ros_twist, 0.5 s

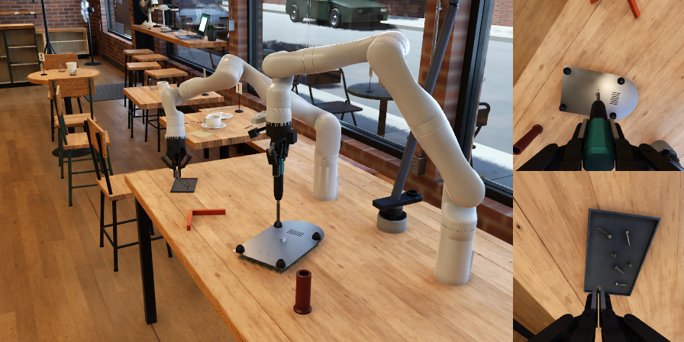R 550 -666 828, 9 26 -96, -94 33 0, 2. L 421 -54 1033, -1 1 -100, -78 -62 0, 27. Camera 1146 1254 1576, -42 -84 -35, -90 44 0

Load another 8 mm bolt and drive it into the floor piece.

right_twist: {linear: {x: -0.010, y: 0.049, z: 0.053}, angular: {x: 0.07, y: -0.11, z: 0.51}}
right_gripper: {position: 0.000}
left_twist: {linear: {x: 0.001, y: -0.002, z: 0.050}, angular: {x: 0.00, y: 0.00, z: -0.42}}
left_gripper: {position: 0.017}
